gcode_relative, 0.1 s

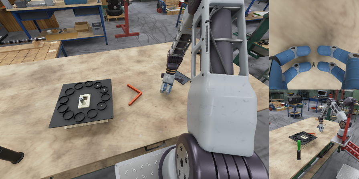R 729 -180 6, -26 15 -95, -65 70 29, 12, tips 19 -14 131, 18 14 131, -18 14 131, -18 -14 131. Base. Head -16 48. Camera 290 168 614, 64 -18 -74, -27 -96 0

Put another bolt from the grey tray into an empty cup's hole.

G91 G1 X-0.2 Y-0.1 Z1.0 A-0.8 B0.8 C0.0 S11.0
